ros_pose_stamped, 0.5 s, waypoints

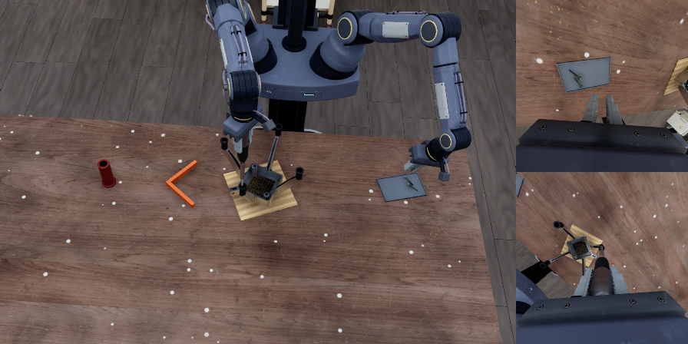R 607 -134 396, 0 -1 -100, 83 -56 1, 31. L 451 393 138, -20 -35 -92, 15 -93 32, 15. Base. Camera 1623 -53 1661, -59 -2 -81, -7 100 2
right_pose: {position: {x: 0.6067, y: -0.1336, z: 0.3963}, orientation: {x: 0.882, y: 0.472, z: -0.002, w: 0.004}}
right_gripper: {position: 0.0311}
left_pose: {position: {x: 0.4511, y: 0.3929, z: 0.1376}, orientation: {x: 0.977, y: 0.060, z: -0.111, w: 0.171}}
left_gripper: {position: 0.0147}
base: {forward: 0.0000, left: 0.0000, turn_left: 0.000}

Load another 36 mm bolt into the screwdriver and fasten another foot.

right_pose: {position: {x: 0.6065, y: -0.1336, z: 0.3974}, orientation: {x: 0.882, y: 0.472, z: -0.001, w: 0.004}}
right_gripper: {position: 0.0000}
left_pose: {position: {x: 0.4453, y: 0.4284, z: 0.0928}, orientation: {x: 0.939, y: 0.337, z: -0.050, w: 0.044}}
base: {forward: 0.0000, left: 0.0003, turn_left: 0.000}
